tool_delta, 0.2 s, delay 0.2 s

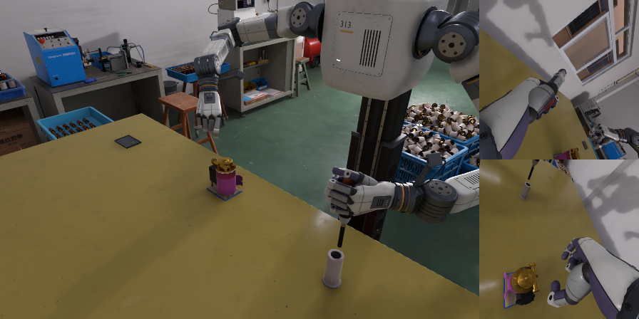R -87 473 973, -1 100 0, 8 0 -100, 30, tips 16 16 107, 16 78 107, 7 44 74, -10 40 66, -21 39 59. L 191 411 631, -69 -7 72, 73 1 69, 0, tips 65 -95 80, 22 -50 83, 5 -48 82, -12 -45 79, -30 -52 78. Base. Camera 712, -1 50 86, 100 2 0

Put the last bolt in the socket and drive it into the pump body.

R487492521499501470499t500500500i500500500m500500500r500500500l500500500 L506483520511509488500t500500500i500500497m500500496r500500497l500500499 B500500500
